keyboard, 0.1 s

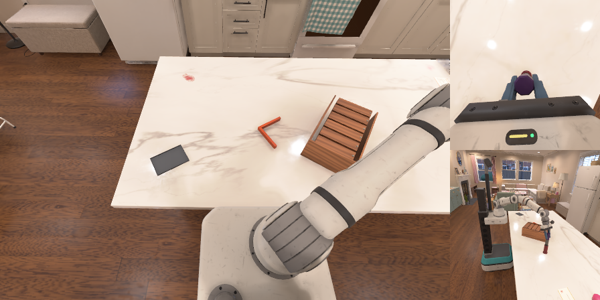R 838 571 524, 35 92 16, 42 0 -91, 30. Base. Head 0 58. Camera 759, 0 85 53, 100 0 0

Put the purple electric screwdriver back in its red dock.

> z22
